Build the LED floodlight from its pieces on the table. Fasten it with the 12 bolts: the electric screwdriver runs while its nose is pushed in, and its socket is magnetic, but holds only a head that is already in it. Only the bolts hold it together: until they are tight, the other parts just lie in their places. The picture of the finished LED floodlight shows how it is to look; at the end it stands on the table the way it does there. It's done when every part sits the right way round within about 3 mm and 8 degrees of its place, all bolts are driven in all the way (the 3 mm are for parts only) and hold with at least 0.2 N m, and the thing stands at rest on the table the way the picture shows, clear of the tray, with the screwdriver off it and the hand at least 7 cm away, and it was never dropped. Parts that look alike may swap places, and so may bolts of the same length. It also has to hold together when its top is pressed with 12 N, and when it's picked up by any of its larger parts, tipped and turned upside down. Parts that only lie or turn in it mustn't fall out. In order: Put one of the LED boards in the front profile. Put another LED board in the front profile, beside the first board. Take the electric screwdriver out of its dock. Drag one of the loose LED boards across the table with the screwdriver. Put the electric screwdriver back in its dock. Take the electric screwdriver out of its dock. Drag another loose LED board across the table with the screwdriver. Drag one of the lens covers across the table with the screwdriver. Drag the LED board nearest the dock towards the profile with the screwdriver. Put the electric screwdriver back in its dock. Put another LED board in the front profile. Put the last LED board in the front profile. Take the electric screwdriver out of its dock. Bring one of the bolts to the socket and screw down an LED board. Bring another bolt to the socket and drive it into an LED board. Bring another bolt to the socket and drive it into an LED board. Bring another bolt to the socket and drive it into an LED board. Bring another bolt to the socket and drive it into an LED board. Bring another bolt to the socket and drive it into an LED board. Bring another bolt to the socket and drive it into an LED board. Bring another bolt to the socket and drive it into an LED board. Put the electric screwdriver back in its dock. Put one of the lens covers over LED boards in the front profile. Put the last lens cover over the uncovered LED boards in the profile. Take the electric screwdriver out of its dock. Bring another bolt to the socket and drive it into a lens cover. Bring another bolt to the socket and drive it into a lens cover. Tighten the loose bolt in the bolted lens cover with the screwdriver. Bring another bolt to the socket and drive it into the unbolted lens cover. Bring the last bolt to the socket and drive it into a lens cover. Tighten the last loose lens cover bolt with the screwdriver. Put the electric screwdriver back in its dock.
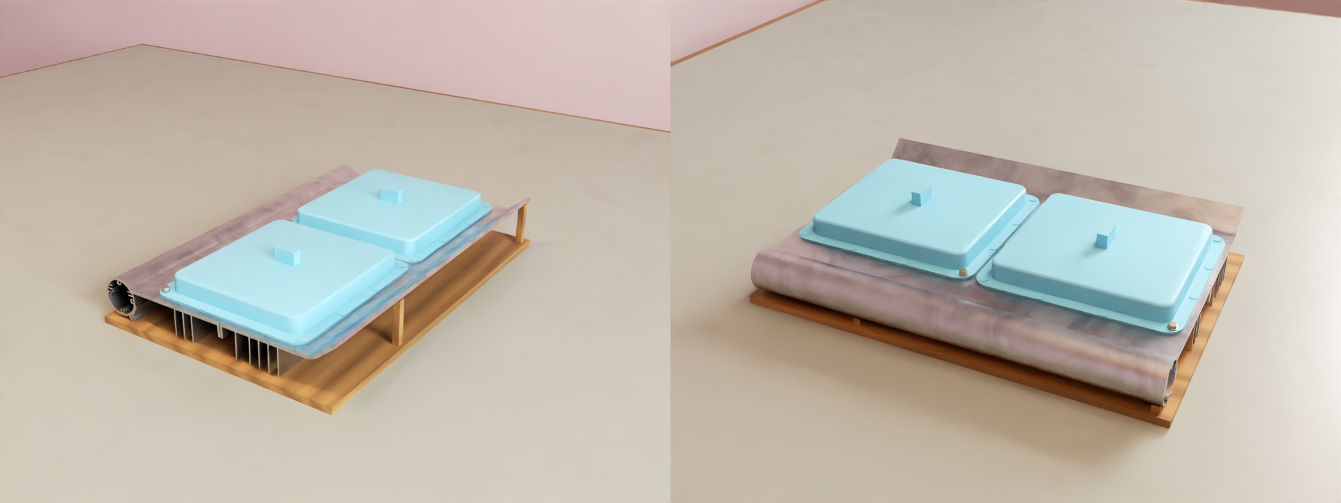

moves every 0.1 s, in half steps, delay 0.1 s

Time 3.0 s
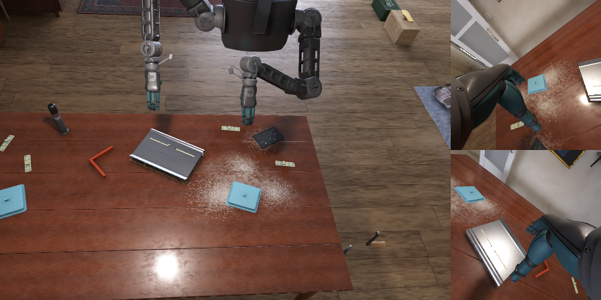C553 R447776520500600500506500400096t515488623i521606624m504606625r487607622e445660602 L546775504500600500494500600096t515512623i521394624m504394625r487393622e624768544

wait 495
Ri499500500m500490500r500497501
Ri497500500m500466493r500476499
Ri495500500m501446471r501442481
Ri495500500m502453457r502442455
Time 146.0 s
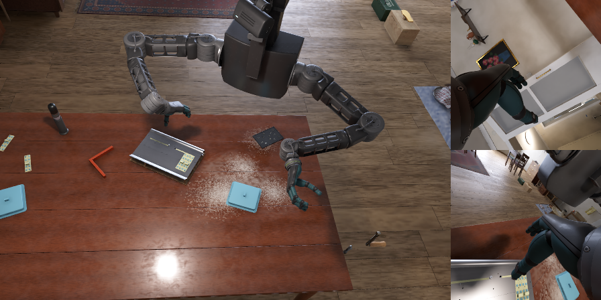C553 R468796510505600506576493564096t515492624i521602625m504603626r488603622e419744571 L604767393571500429571500571075t515498625i521408626m504408625r488408622e672750471

hold
hold
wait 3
R498500496499502503500
R493500490498506505500
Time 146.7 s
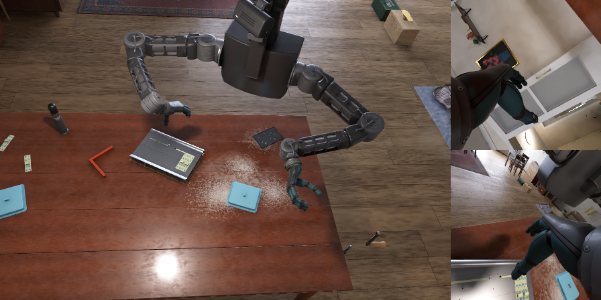C553 R468797510504600506576493564096t515492624i521602625m504603626r488603622e419744571 L604767393571500429571500571075t515498625i521408626m504408625r488408622e672750471

R487500484498510508500
R482500480497516511500
R477500474496520514500
R469500469495524516500e500510500
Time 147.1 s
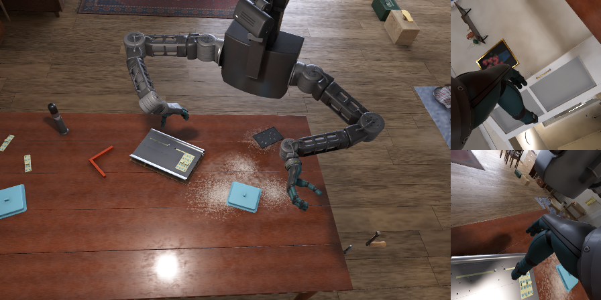C553 R465797507498600504582499557096t515492624i521602625m504603626r488603622e419744571 L604767393571500429571500571075t515498625i521408626m504408625r488408622e672750471

R464498463493530517500 Le500500500
R459496458494534519500e500518500
R453494455493540520500e502524499 Le500494500
R447496456493544520500e501526502
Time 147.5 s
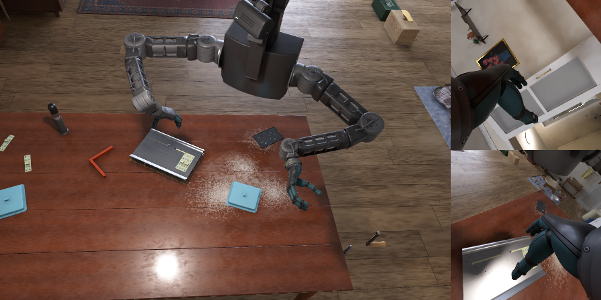C553 R456797498485599502592513536096t515492624i521602625m504603626r488603622e419745570 L604768393571500429571500571075t515498625i521408626m504408625r488408622e672751471

R439490455491550521500e502512504
R432492455491554521500e502520504
R427488458490560519500e503520505
R419488460489566517500e502522508
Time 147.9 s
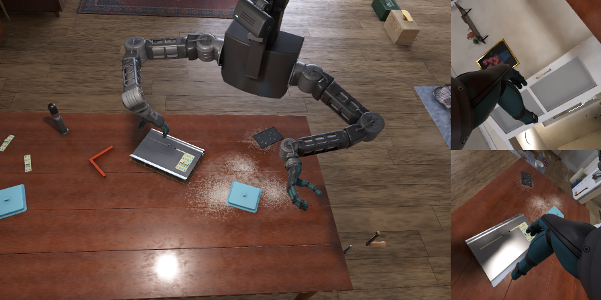C553 R440794488471595505595530492096t515492624i521602625m504603626r488603622e420751571 L604767393571500429571500571075t515498625i521408626m504408625r488408622e671749471

R411484466488570516500e503522510
R403484473489572513500e501522511
R398484480488576511500e502520512
R390484489487578509500e503524514
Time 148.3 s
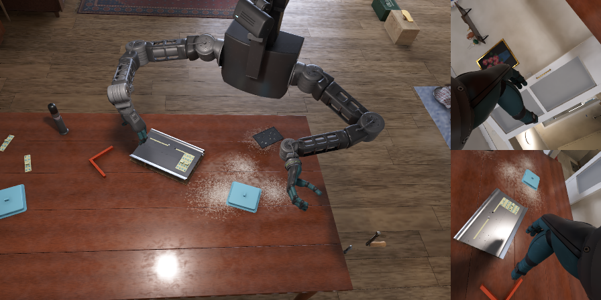C553 R419791482467593515573535442096t515492624i521602625m504603626r488603622e420756572 L604767393571500429571500571075t515498625i521408626m504408625r488408622e672750471

R386484500486580508500e505520518
R381490512487582505500e505522518
R378490523486584503500e504520520
R378492534486584503500e505520522
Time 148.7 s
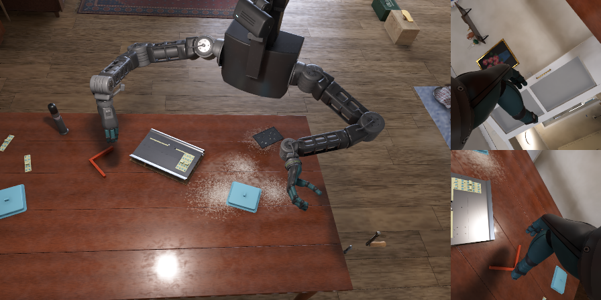C553 R394788484477594524524529407096t515492624i521602625m504603626r488603622e421761576 L604767393571500429571500571075t515498625i521408626m504408625r488408622e672750471

R377494546486582503500e506518524
R380496556486580503500e506516524
R384498567485580501500e505516527
R387500577485576501500e505514527
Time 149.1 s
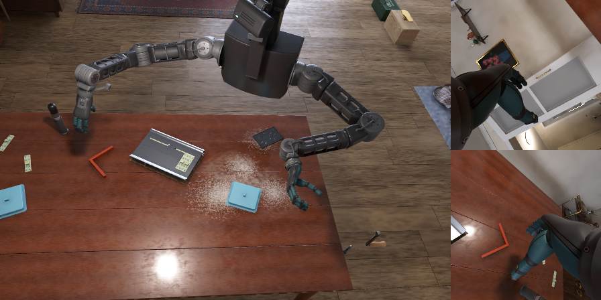C553 R372787494489597524473520406096t515492624i521602625m504603626r488603622e422764580 L604767393571500429571500571075t515498625i521408626m504408625r488408622e672750471

R394502585486572503500e507512526
R403502589487570505500
R411502592487566505500e507508526
R419504594488560504500
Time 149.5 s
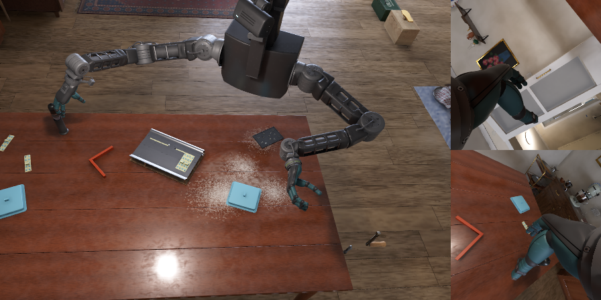C553 R348788515500599514424509436096t515492624i521602625m504603626r488603622e424767587 L604767393571500429571500571075t515498625i521408626m504408625r488408622e672749471

R429504591488556504500
R437502586491550505500
R448502580491544505500
R458502573494540506500
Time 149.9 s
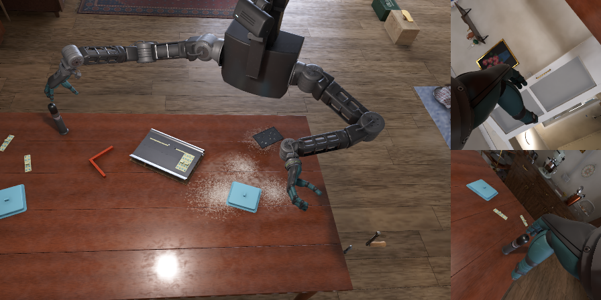C553 R335789532502600507406504465096t515492624i521602625m504603626r488603622e425768590 L604767393571500429571500571075t515498625i521408626m504408625r488408622e672749471

R465502565496534505500
R472500554496526505500e501500515
R480500543496520505500
R487500530497514504500
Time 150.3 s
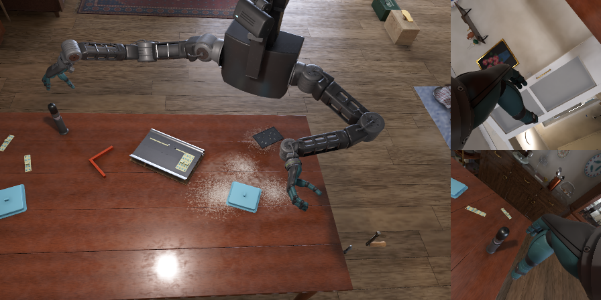C553 R328789546500600502401500490096t515492624i521602625m504603626r488603622e426769593 L604767393571500429571500571075t515498625i521408626m504408625r488408622e672750471

R492500518498508501500
R497500506500504500500
hold
hold
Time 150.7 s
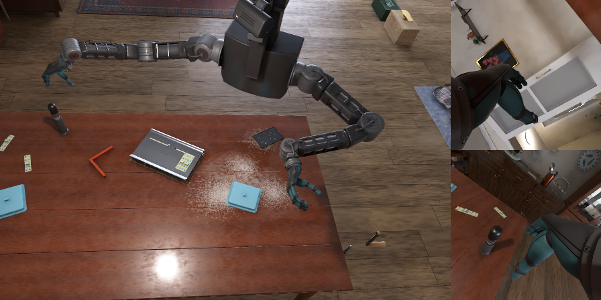C553 R327789548499600501400499494096t515492624i521602625m504603626r488603622e426769594 L604767393571500429571500571075t515498625i521408626m504408625r488408622e672750471

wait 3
Rt500501500i500498500m500498500r500498500
R500508500t500505500i500495500m500496500r500495500
R500520500t500507500i500493500m500494500r500493500
R501528502t500511500i500489500m500489500r500488500
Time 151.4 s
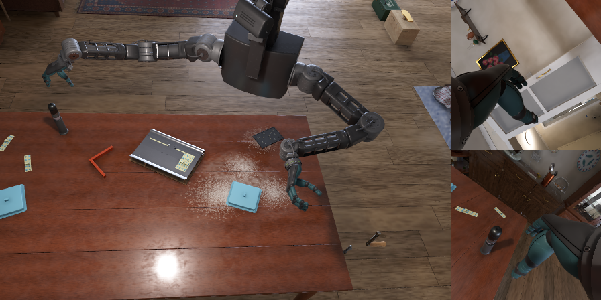C553 R327790548499600501400499494091t515494625i521599626m504601626r488601622e426770594 L604767393571500429571500571075t515498625i521408626m504408625r488408622e672750471

R501530502t500511500i500489500m500489500r500488500
R500522500t500501500i501500500m500500499r500495500
Rt500506500i500498500m500499500r500496500
Rt500509500i500495500m500497500r500498500
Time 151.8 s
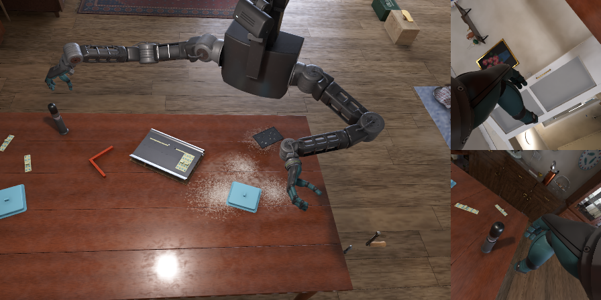C553 R327795548499600501400499494072t515504625i521590626m504592625r488588622e427772594 L604767393571500429571500571075t515498625i521408626m504408625r488408622e672750471

Rt500510500
Rt500507500i500495500m500496500
Rt500496500i500501500m500497500
hold
